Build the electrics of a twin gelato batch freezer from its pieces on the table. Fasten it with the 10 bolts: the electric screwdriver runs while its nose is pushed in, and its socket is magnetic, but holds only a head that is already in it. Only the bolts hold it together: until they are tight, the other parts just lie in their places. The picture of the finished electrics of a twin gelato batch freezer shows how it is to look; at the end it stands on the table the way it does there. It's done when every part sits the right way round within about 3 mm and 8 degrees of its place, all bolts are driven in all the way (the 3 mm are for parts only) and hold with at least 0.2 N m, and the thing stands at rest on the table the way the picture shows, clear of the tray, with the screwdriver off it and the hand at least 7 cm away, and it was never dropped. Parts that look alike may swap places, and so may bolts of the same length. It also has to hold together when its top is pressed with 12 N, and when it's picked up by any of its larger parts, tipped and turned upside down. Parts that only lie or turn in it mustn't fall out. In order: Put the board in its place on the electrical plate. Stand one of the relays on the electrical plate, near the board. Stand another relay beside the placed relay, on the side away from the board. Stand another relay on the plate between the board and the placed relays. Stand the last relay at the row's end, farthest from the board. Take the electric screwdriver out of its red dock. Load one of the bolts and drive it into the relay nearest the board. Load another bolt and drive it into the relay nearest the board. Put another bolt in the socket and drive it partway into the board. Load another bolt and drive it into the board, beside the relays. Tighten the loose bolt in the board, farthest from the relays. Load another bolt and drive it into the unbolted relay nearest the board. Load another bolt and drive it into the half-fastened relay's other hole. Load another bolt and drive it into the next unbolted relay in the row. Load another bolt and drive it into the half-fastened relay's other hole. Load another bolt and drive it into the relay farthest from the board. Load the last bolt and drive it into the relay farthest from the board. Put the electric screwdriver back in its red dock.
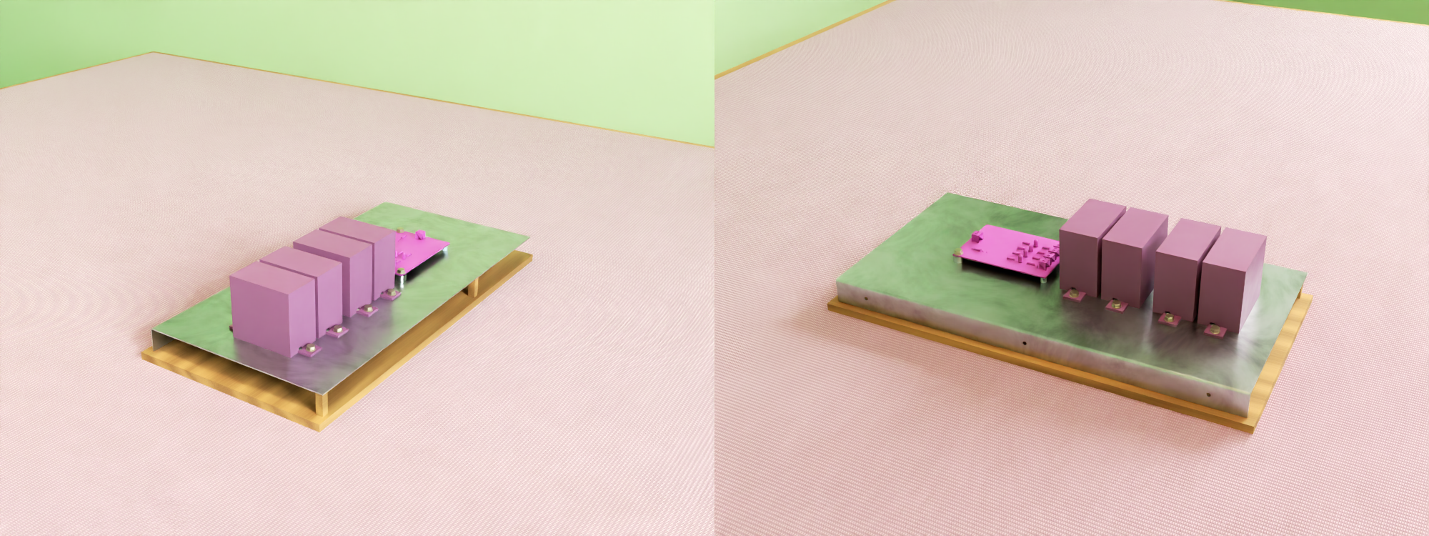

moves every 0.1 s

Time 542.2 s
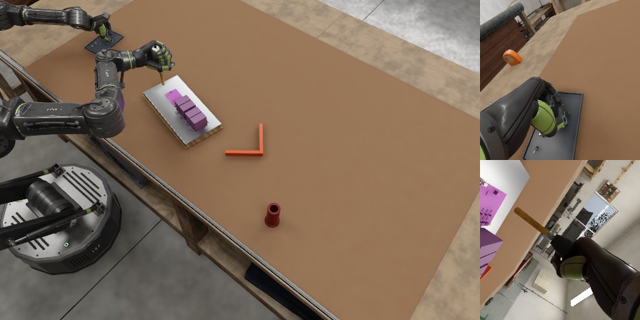C557 R435725490596511475524510596000t536565601i520536570m505535570r491531566l479529563e400697408 L346776586520598505505504400000t517464606i519441608m506457574r490460566l479461560e260725554

L493492500
L492492500
L492493500
L493494500
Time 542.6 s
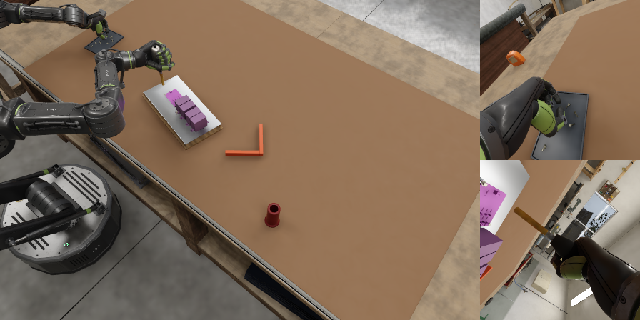C557 R435725490596511475524510596000t536565601i520536570m505535570r491531566l479529563e400697408 L343773586520598505505504400000t517464606i519441608m506457574r490460566l479461560e258723555

hold
Rt498504498 L498498499
hold
Rr499510487
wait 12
Rr498510487
hold
hold
hold
hold
Rm500509488
hold
hold
Rt498505498
hold
hold
hold
L499499500
Rr499510487 L499499500500501500500
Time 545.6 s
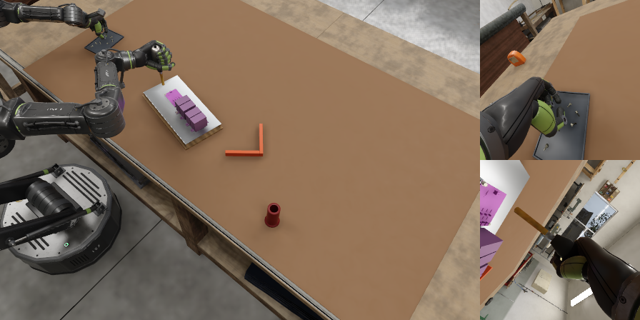C557 R435725490596511475524510596000t536565602i520536570m506535570r491531566l479529563e400697408 L343772586520598505505504400000t517464606i519441608m506457574r490460566l479461560e257723556

L500500500500502500500
L501502501500504500500
L501503502500505500500
Rt498505496 L501503502500505499500
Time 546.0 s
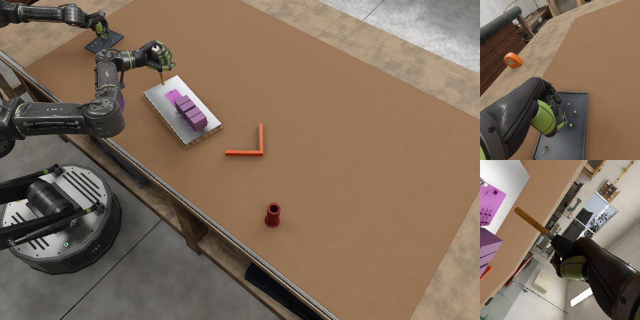C557 R435725490596511475524510596000t536565602i520536570m506535570r491531566l479529563e400697408 L343774587520598504500504400000t517464606i519441608m506457574r490460566l479461560e256724556

L502503501500505499500
L502503500500505500500
L502503500500504500500
L501503500500503500500
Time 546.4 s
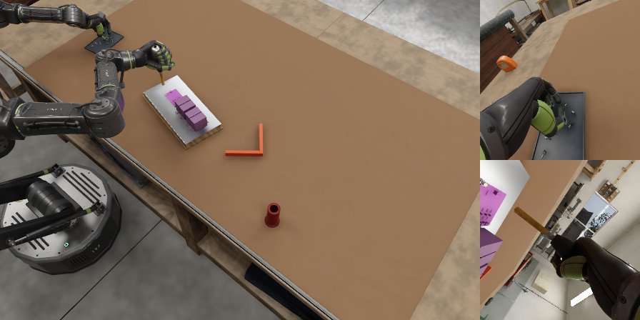C557 R435725490596511475524510596000t536566601i520536570m506535570r491531566l479529563e400697408 L345775587521598503494504400000t517464606i519441608m506457574r490460566l479461560e256724556

Rt498504498 L500503501500502500500
Rr498510487 L500502500
L499502500500501500500
L499502500
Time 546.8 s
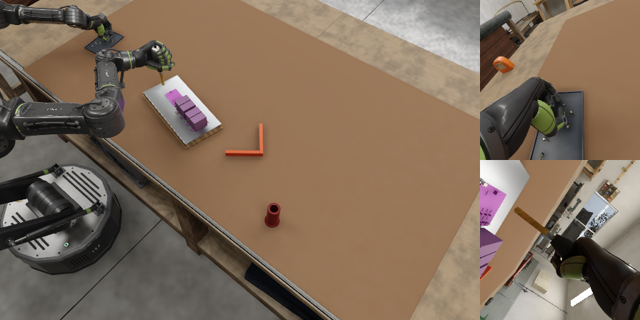C557 R435725490596511475524510596000t537566601i520536570m506535570r491531566l479529563e400697408 L345777587521598502491504401000t517464606i519441608m506457574r490460566l479461560e256725555

L498502500
L499502499
L499503499
Rm499508488 L499499500t500501501
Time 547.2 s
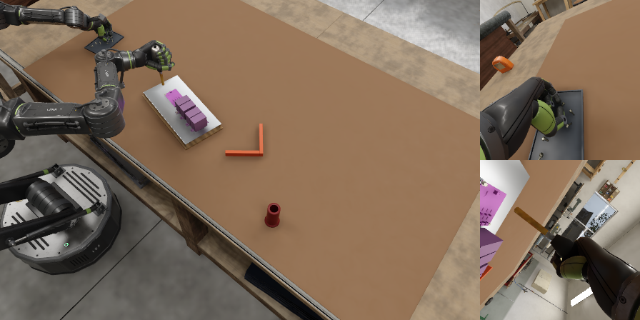C557 R435725490596511475524510596000t537566601i520536570m506535570r491531566l479529563e400697408 L345778587521598502491504401000t517464605i519441608m506457574r490460566l479461560e256725555

Rt497504498
hold
Lt500501501
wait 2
Rt498504499
L500499499
L502499498t501501502
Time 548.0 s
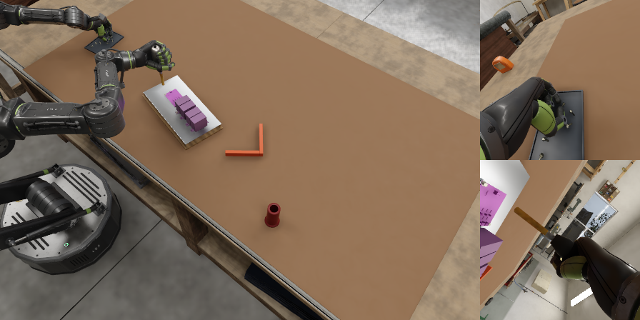C557 R435725490596511475524510596000t536565603i520536570m505535570r491531566l479529563e400697408 L345777587521598502491504401000t517464606i519441608m506457574r490460566l479461560e256725555

L503499497
Rr499510487
Rt497505497 L500501497
L499503497
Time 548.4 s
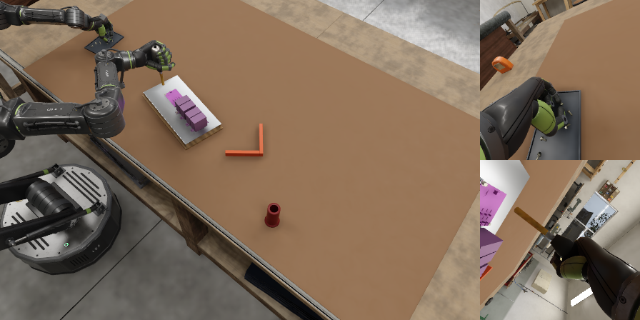C557 R435725490596511475524510596000t536565603i520536570m505535570r491531566l479529563e400697408 L346777586521598502491504401000t518464607i519441608m506457574r490460566l479461560e257725555

L499504497
Rt498505497 Lt500503501
Lt499504501
Rt498505496 Lt499499501i500505500
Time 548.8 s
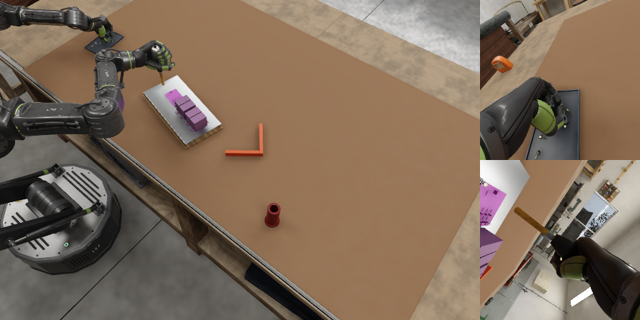C557 R435725490596511475524510596000t536565603i520536570m505535570r491531566l479529563e400697408 L346778586521598502491504401000t518462605i519441608m506457574r490460566l479461560e257726555

Lt499498501
Li500505500
Lt500501501i500502500
Lt501500500i500502499r500500499
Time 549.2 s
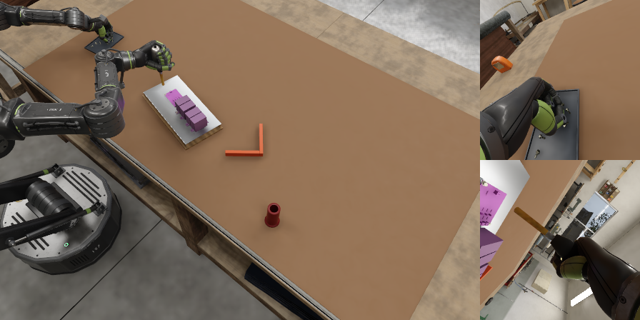C557 R435725490596511475524510596000t536566601i520536570m505535570r491531566l479529563e400697408 L347778586521598502491504401000t517461605i519446608m506457574r490460566l479461560e257726555

Rr498510487 Lt501498499i501504498m500500497r500500497l500500498
Ll501500497
Rt497504498 Lt500497499m500500497r500500497
Lm500500497r500500497l501499497
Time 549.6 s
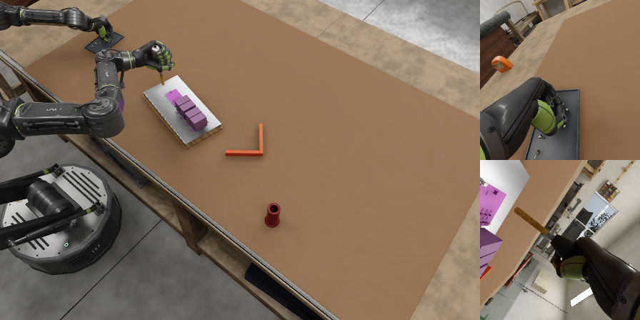C557 R435725490596511475524510596000t536566601i520536570m505535570r491531566l479529563e400697408 L347778586521598502491504401000t518461605i519447607m506457571r491460563l479461557e257726555

Lm500500497
Lm500500497r500500497l500500498
Lm500500497l500500498
Lm500500497r499500497l500500498
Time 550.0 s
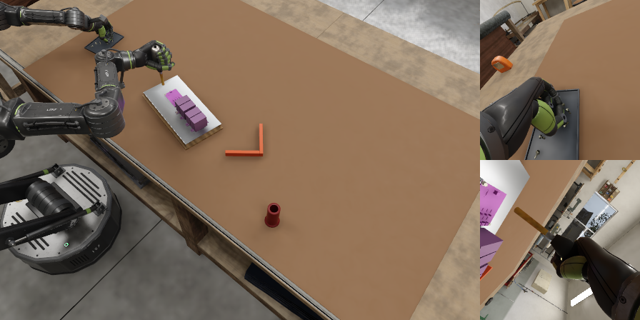C557 R435725490596511475524510596000t536566601i520536570m505535570r491531566l479529563e400697408 L347778586521598502491504401000t518461605i519447607m506457567r491460560l479460554e257726555

R498498501501500501500t498503498 L498501500m500500497l500499498
R497497503502500503500 L499499500i500504498m500499498r500499498
R494497506504500505500 L499495499499501500500m500499498l500499499
R491496510507500508500t498504499m500509488 L500486496498503499500t501496499m500499499r500499499l500499499
